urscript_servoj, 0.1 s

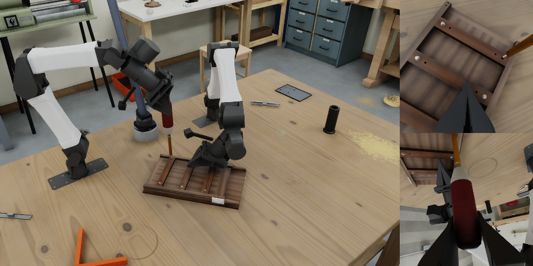R joints 61 -17 104 48 90 0, 219 -16 228, 35 62 -70, -87 49 0, 35. L joints 30 25 106 50 54 89, 301 7 44, -30 -51 -81, -86 51 0, 0. Camera 1027 -464 782, -67 47 -58, 59 81 -2
servoj([1.0604, -0.3028, 1.8167, 0.8358, 1.5743, 0.0022]) # right
rq_move(136) # right
servoj([0.5150, 0.4367, 1.8441, 0.8679, 0.9398, 1.5510]) # left
rq_move(255) # left

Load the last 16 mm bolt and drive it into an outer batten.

servoj([1.0643, -0.3042, 1.8279, 0.8262, 1.5769, 0.0046]) # right
rq_move(152) # right
